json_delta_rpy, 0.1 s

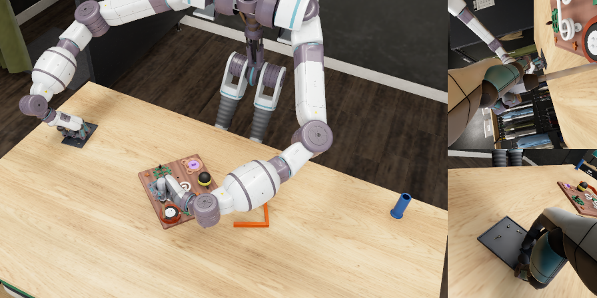R 557 -547 762, -13 -8 -99, -41 91 -3, 3, tips 24 41 133, 27 75 135, 9 54 93. L 803 -41 937, 46 -83 -30, 84 52 -14, 0, tips 82 -119 98, 31 -41 81, 7 -45 72. Base. Camera 1550 543 2149, -64 -26 -72, -43 90 5

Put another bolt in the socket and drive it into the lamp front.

{"right": {"grip": 0.04}, "left": {"position": {"x": 0.0, "y": 0.0, "z": 2.0}}}
